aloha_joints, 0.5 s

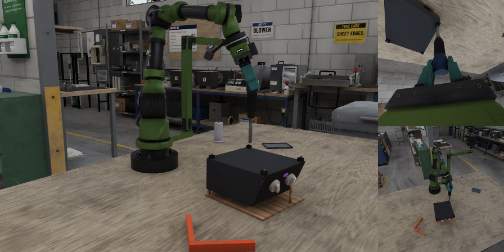R joints 50 -18 42 111 8 77 -70, 347 67 303, 34 22 -91, -54 84 0, 34. Camera 821 -805 378, -62 76 -20, 77 64 0
[0.865, -0.307, 0.737, 1.940, 0.140, 1.346, -1.223, 0.36]

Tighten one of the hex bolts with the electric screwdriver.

[0.863, -0.304, 0.740, 1.958, 0.151, 1.322, -1.220, 0.01]
